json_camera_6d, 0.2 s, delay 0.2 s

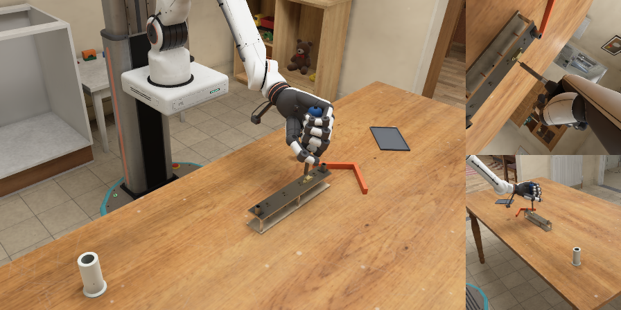R 178 5 964, -10 68 -72, 97 24 8, 0, tips 49 92 145, 29 58 91, 8 55 94, -13 49 88, -29 46 85. Base. Camera 717, 1 -84 -55
{"arm": {"position": [0.178, 0.005, 0.964], "rotation": [-0.228, 0.692, 0.685, 0.968, 0.235, 0.084], "gripper": 0.000, "thumb": [0.049, 0.092, 0.145], "index": [0.029, 0.058, 0.091], "middle": [0.008, 0.055, 0.094], "ring": [-0.013, 0.049, 0.088], "little": [-0.029, 0.046, 0.085]}, "base": [0.000, 0.000, 0.000]}

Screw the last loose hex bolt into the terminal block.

{"arm": {"position": [0.167, -0.001, 0.969], "rotation": [-0.148, 0.749, 0.646, 0.984, 0.177, 0.021], "gripper": 0.000, "thumb": [0.049, 0.093, 0.145], "index": [0.029, 0.066, 0.084], "middle": [0.007, 0.065, 0.084], "ring": [-0.016, 0.058, 0.075], "little": [-0.030, 0.054, 0.068]}, "base": [0.000, 0.000, 0.000]}
